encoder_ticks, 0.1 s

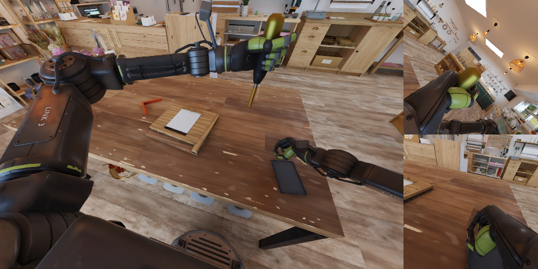R joints 85 60 -108 109 -139 27 -90, 526 -178 56, 10 49 -87, 100 -3 10, 0, tips 17 39 106, 20 52 108, 7 45 63, -10 43 56, -22 42 51. L joints 105 35 -97 94 31 25 159, 471 -72 451, -48 -87 7, -87 47 -15, 0, tips 36 -63 102, 19 -35 72, 6 -34 72, -9 -30 66, -21 -28 66. Torso joints 333. Base. Head 17 47. Camera 100 22 542, 65 20 -73, 29 -96 0
3016,2732,825,3290,462,2358,1024,0,17,39,106,20,52,108,7,45,63,-10,43,56,-22,42,51,3243,2445,944,3117,2401,2331,3855,0,36,-63,102,19,-35,72,6,-34,72,-9,-30,66,-21,-28,66,333,0,0,2048,2239,2580

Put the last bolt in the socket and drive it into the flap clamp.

3057,2747,778,3317,492,2434,950,0,18,43,104,20,48,105,7,45,63,-10,43,56,-21,42,51,3249,2445,939,3116,2399,2332,3858,0,35,-66,101,21,-43,56,6,-45,56,-11,-44,54,-21,-39,46,334,0,0,2048,2239,2580
